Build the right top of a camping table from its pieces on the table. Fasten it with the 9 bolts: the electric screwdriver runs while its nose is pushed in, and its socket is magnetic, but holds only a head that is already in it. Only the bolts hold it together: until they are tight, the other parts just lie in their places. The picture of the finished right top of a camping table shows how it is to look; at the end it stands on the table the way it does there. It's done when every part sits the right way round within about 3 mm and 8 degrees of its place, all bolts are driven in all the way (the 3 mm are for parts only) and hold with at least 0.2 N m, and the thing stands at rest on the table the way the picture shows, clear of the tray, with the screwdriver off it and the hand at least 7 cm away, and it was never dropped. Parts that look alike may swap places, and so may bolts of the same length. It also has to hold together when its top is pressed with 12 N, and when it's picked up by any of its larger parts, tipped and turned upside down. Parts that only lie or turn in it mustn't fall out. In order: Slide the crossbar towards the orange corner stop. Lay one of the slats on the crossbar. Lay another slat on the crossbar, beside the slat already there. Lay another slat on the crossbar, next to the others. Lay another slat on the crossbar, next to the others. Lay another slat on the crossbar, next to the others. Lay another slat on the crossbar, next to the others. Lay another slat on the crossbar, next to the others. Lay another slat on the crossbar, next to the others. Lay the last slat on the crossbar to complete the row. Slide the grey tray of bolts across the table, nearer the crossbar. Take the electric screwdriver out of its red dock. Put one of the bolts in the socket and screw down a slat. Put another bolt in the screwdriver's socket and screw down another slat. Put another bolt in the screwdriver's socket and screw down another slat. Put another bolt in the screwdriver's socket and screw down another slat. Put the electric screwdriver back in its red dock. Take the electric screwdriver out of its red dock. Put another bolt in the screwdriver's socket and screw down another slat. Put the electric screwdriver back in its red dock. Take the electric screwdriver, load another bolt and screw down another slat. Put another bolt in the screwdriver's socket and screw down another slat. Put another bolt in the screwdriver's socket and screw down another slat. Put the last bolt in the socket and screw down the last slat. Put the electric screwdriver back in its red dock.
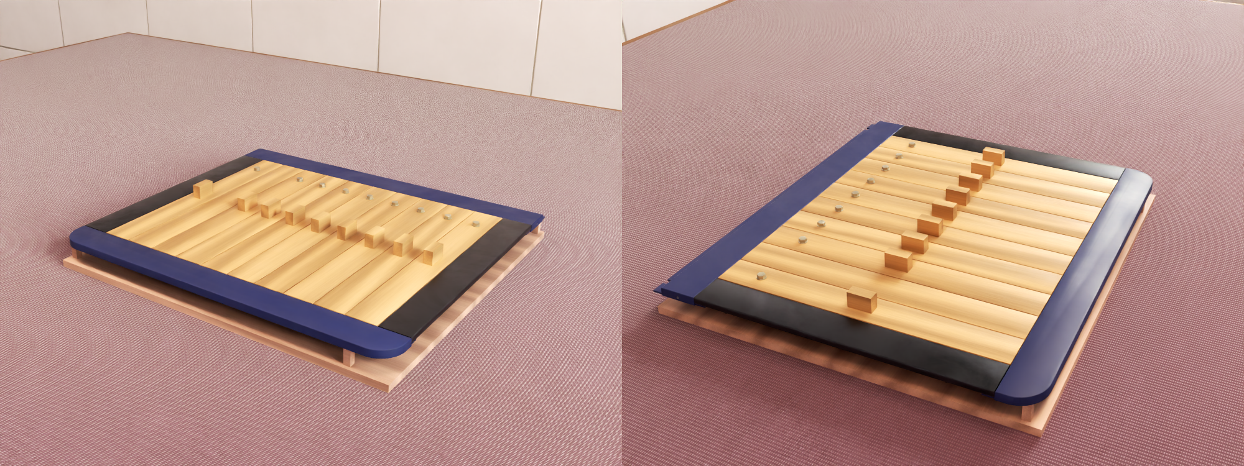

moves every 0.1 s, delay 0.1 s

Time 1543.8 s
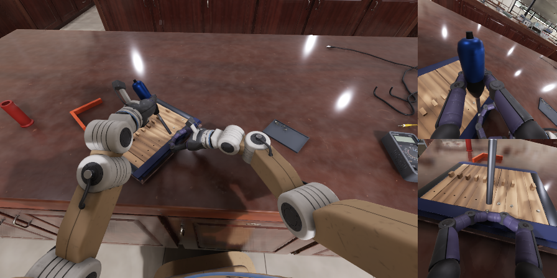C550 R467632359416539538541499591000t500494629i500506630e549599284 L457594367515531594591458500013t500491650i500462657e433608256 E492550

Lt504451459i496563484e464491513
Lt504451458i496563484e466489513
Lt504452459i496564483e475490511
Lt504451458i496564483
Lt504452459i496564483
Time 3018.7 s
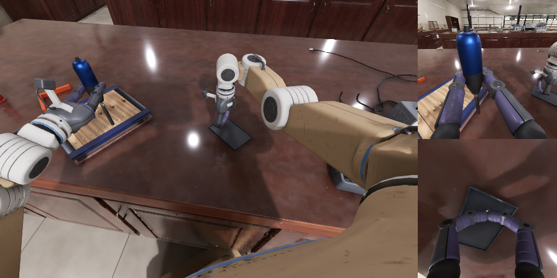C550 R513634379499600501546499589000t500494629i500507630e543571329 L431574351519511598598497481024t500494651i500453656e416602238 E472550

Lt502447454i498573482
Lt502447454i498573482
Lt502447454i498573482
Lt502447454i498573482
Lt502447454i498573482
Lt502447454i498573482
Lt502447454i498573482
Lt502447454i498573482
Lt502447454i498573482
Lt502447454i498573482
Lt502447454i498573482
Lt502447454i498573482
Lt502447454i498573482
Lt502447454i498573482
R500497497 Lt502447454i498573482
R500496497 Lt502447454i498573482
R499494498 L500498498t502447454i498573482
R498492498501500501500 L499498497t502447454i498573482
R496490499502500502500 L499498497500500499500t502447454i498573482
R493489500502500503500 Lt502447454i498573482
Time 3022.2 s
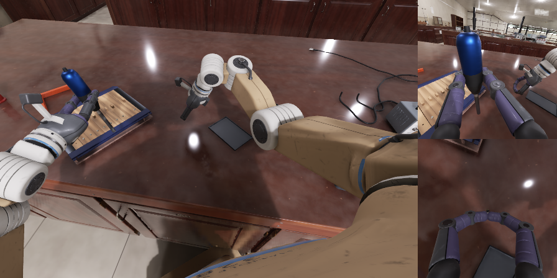C550 R476625384457587523540495591000t500494629i500507630e537581322 L427576345516506599597482485024t500494651i500453656e419606231 E472550

R474496490504495510500 L496501492500499496500t502447454i498573482
R474496488504494510500 L496500492500499495500t502447454i498573482
R474496487504494510500 L497500493501498495500t502447454i498573482
R475496485503494510500 L497501494501498496500t502447454i498573482
R475497483503493510500 L497501493501499496500t502447454i498573482
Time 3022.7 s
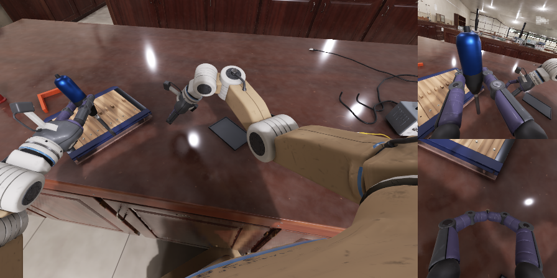C550 R463623379442578524532495595000t500494629i500507630e536585319 L426578342514504599596474488024t500494651i500453656e421608228 E472550

R477497482503493510500 L497500493501499496500t502447454i498573482
R477497480502493510500 L498500494501499497500t502447454i498573482
R478496478501492509500 L499500495500499497500t502447454i498573482
R479496477501492509500 L498500495500499497500t502447454i498573482
R480497476501492509500 L498500495501499497500t502447454i498573482
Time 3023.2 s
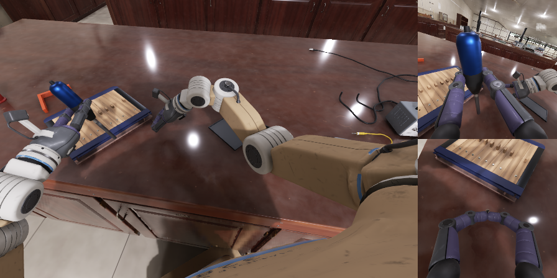C550 R449622368426565517519496598000t500494629i500507630e533590313 L424579339512503599594467489024t500494651i500453656e423610225 E472550

R481497476501492509500 L498500495501499497500t502447454i498573482
R483497475500492509500 L498499495501499497500t502447454i498573482
R484496473500492509500 L498499495500499497500t502447454i498573482
R485496472500492509500 L499499496t502447454i498573482
R486497471500492508500 L499499496500500498500t502447454i498573482
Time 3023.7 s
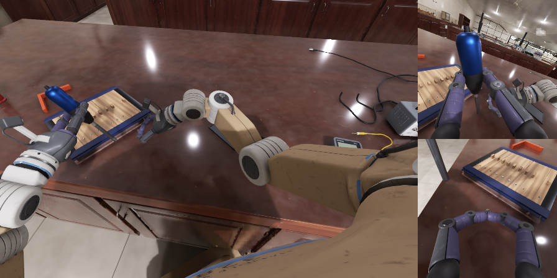C550 R441621356416553507507497600000t500494629i500507630e531592309 L423580338511501599592462491024t500494651i500453656e424611223 E472550

R487496472499492508500 L499499497t502447454i498573482
R489497474499492507500 L500499497501499499500t502447454i498573482
R492497478499493506500 L500499498t502447454i498573482
R494498482499495505500 L500498498500500499500t502447454i498573482
R496498486499496504500 L499498498500500499500t502447454i498573482
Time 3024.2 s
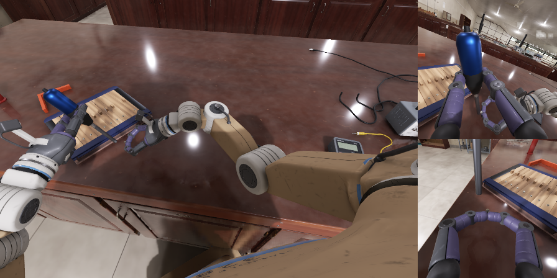C550 R434620343409542494493499600000t500494629i500506630e529595305 L422580337510500599591460491024t500494651i500453656e424611221 E472550

R498498490500497503500 Lt502447454i498573482
R499498494 Lt502447454i498573482
R500499497500499501500 Lt502447454i498573482
Lt502447454i498573482
Lt502447454i498573482
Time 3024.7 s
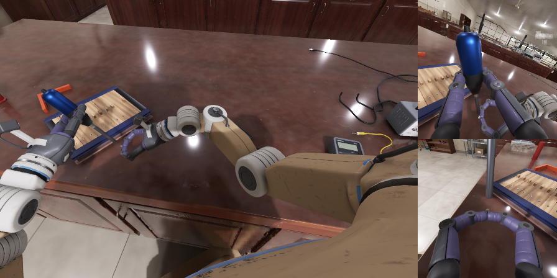C550 R433620340408539491490499600000t500494629i500506630e529595304 L422580336510500600591459491024t500494651i500453656e424611221 E472550

Lt502447454i498573482
Lt502447454i498573482
R501498499 Lt502447454i498573482
Ri500495496 Lt502447454i498573482
Lt502447454i498573482
Lt502447454i498573482
Lt502447454i498573482 B502503499
Lt502447454i498573482 B508511496
Lt502447454i498573482 B515523491
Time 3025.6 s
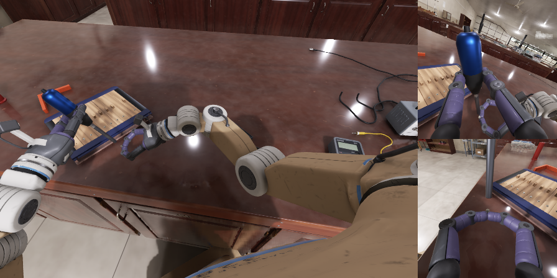C550 R432620341408539491490499599000t500494629i500506630e528595305 L421580337510500600591460491024t500494651i500453656e423611222 E472550

Lt502447454i498573482 B523534487
Lt502447454i498573482 B530543484
L498499499t502447454i498573482 B533547482
Lt502447454i498573482 B536551480
Lt502447454i498573482 B535550481
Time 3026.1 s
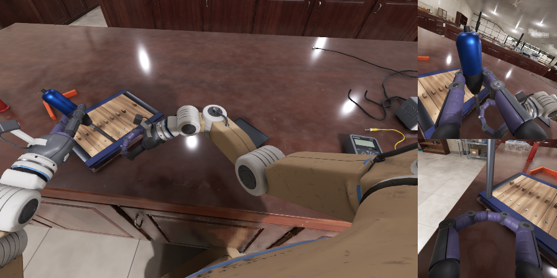C550 R433620341408539491490499600000t500494629i500506630e529595304 L422580337510500600591459491024t500494651i500453656e424611222 E472550

Lt502447454i498573482 B532545483
Lt502447454i498573482 B526538485
Lt502447454i498573482 B519528489
Lt502447454i498573482 B511516494
Lt502447454i498573482
